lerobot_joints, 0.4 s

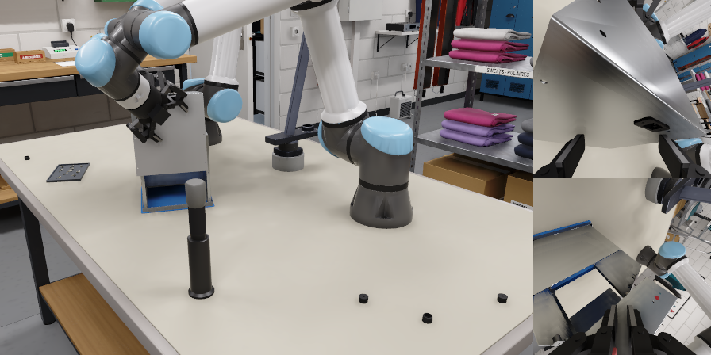R joints -3 -11 128 86 34 -74, 362 -106 993, -24 84 -48, -70 19 69, 13. L joints 10 19 88 61 60 85, 443 95 991, -70 -38 -60, -70 19 69, 85. Camera 964 1124 1275, -58 -74 -35, -79 62 0
{"right_j1.pos": -3.4, "right_j2.pos": -11.1, "right_j3.pos": 128.3, "right_j4.pos": 86.0, "right_j5.pos": 34.5, "right_j6.pos": -74.3, "right_grip.pos": 15, "left_j1.pos": 9.9, "left_j2.pos": 19.3, "left_j3.pos": 88.0, "left_j4.pos": 61.3, "left_j5.pos": 60.0, "left_j6.pos": 85.4, "left_grip.pos": 100}

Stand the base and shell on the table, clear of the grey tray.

{"right_j1.pos": -2.6, "right_j2.pos": -10.8, "right_j3.pos": 128.8, "right_j4.pos": 87.0, "right_j5.pos": 33.4, "right_j6.pos": -73.6, "right_grip.pos": 15, "left_j1.pos": 10.5, "left_j2.pos": 18.8, "left_j3.pos": 89.2, "left_j4.pos": 61.8, "left_j5.pos": 59.0, "left_j6.pos": 86.2, "left_grip.pos": 100}
